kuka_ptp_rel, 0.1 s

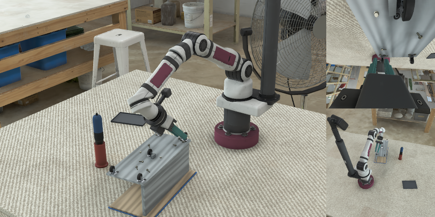R joints 4 53 68 -47 132 -47, 341 -19 159, -70 7 -71, -10 -100 0, 20. Camera 1475 824 887, -71 -57 -41, -61 79 -3

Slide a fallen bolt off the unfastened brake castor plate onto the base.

PTP_REL {A1 0.01, A2 -0.01, A3 0.24, A4 0.26, A5 -0.40, A6 0.25}
